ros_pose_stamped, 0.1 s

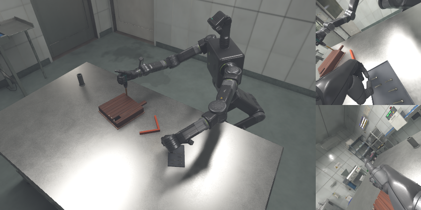R 749 115 222, 34 94 -3, 94 -34 3, 0, tips 66 95 80, 22 47 73, 5 45 73, -12 43 72, -29 48 74. L 478 532 23, 0 0 -100, 5 100 0, 0, tips 18 -35 107, 18 -58 108, 7 -43 74, -10 -40 66, -21 -39 59. Base. Camera 641 1258 1059, -9 -73 -68, -99 11 1
right_pose: {position: {x: 0.7491, y: 0.1154, z: 0.2223}, orientation: {x: -0.581, y: -0.418, z: -0.577, w: 0.393}}
right_gripper: {position: 0.0000}
right_thumb: {thumb_x: 0.0660, thumb_y: 0.0945, thumb_z: 0.0799}
right_index: {index_x: 0.0220, index_y: 0.0473, index_z: 0.0729}
right_middle: {middle_x: 0.0049, middle_y: 0.0451, middle_z: 0.0727}
right_ring: {ring_x: -0.0117, ring_y: 0.0431, ring_z: 0.0722}
right_little: {little_x: -0.0291, little_y: 0.0482, little_z: 0.0740}
left_pose: {position: {x: 0.4779, y: 0.5318, z: 0.0227}, orientation: {x: -0.026, y: -1.000, z: -0.001, w: 0.002}}
left_gripper: {position: 0.0003}
left_thumb: {thumb_x: 0.0178, thumb_y: -0.0353, thumb_z: 0.1067}
left_index: {index_x: 0.0184, index_y: -0.0580, index_z: 0.1079}
left_middle: {middle_x: 0.0067, middle_y: -0.0432, middle_z: 0.0740}
left_ring: {ring_x: -0.0100, ring_y: -0.0399, ring_z: 0.0657}
left_little: {little_x: -0.0209, little_y: -0.0386, little_z: 0.0594}
base: {forward: 0.0000, left: 0.0000, turn_left: 0.000}

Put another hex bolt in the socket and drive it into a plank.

right_pose: {position: {x: 0.7505, y: 0.1138, z: 0.2132}, orientation: {x: -0.582, y: -0.411, z: -0.579, w: 0.397}}
right_thumb: {thumb_x: 0.0643, thumb_y: 0.0955, thumb_z: 0.0800}
right_index: {index_x: 0.0223, index_y: 0.0481, index_z: 0.0705}
right_middle: {middle_x: 0.0049, middle_y: 0.0452, middle_z: 0.0690}
right_ring: {ring_x: -0.0119, ring_y: 0.0438, ring_z: 0.0694}
right_little: {little_x: -0.0291, little_y: 0.0478, little_z: 0.0732}
left_pose: {position: {x: 0.4736, y: 0.5304, z: 0.0230}, orientation: {x: -0.030, y: -1.000, z: 0.000, w: 0.003}}
left_gripper: {position: 0.0008}
left_thumb: {thumb_x: 0.0179, thumb_y: -0.0359, thumb_z: 0.1064}
left_index: {index_x: 0.0183, index_y: -0.0577, index_z: 0.1080}
left_middle: {middle_x: 0.0066, middle_y: -0.0433, middle_z: 0.0742}
left_ring: {ring_x: -0.0100, ring_y: -0.0400, ring_z: 0.0652}
left_little: {little_x: -0.0215, little_y: -0.0394, little_z: 0.0597}
base: {forward: 0.0000, left: -0.0001, turn_left: 0.000}
